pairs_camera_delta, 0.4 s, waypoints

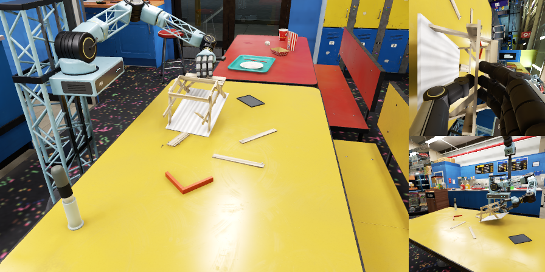R 4 -306 1601, -6 77 -64, -15 -64 -75, 1, tips 0 -14 176, 30 10 178, 0 10 179, -30 11 177. Base. Camera 729, -1 -87 -49

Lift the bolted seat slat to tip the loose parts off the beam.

position x=+13 y=+0 z=+37 rotation rx=-3.8 ry=-0.9 rz=+1.3 grip=-1 thumb thumb_x=+0 thumb_y=+12 thumb_z=-5 index index_x=+0 index_y=-6 index_z=-2 middle middle_x=+0 middle_y=-6 middle_z=-3 ring ring_x=+0 ring_y=-4 ring_z=-2 | base forward=+0 left=+0 turn_left=+0.0
